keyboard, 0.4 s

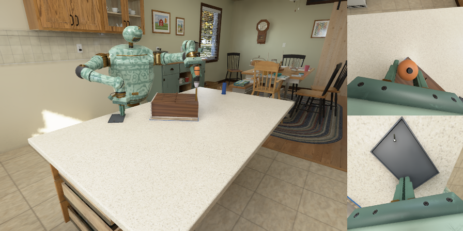R -351 456 1258, 0 100 1, -94 0 35, 3. L 152 197 1262, 25 85 -47, -89 1 -46, 35. Base. Camera 1240, 0 35 94, 100 0 0

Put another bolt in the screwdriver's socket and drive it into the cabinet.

R> f3 e4 z4 L> x35
